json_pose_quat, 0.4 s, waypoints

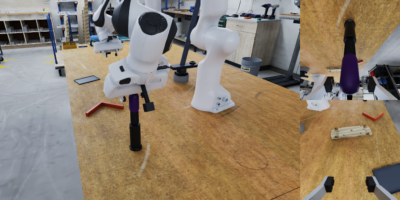R 398 -272 150, -7 76 -65, 100 9 0, 60. L 503 553 211, 4 -49 -87, 100 8 0, 60. Camera 692 1173 509, -33 -84 -44, -93 37 0
{"right": {"position": [0.398, -0.272, 0.150], "rotation": [0.310, -0.612, -0.670, -0.284], "gripper": 0.060}, "left": {"position": [0.503, 0.553, 0.211], "rotation": [0.187, 0.656, 0.711, -0.170], "gripper": 0.060}}

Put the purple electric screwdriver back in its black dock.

{"right": {"position": [0.398, -0.273, 0.150]}, "left": {"position": [0.503, 0.554, 0.258], "rotation": [0.188, 0.656, 0.711, -0.169]}}
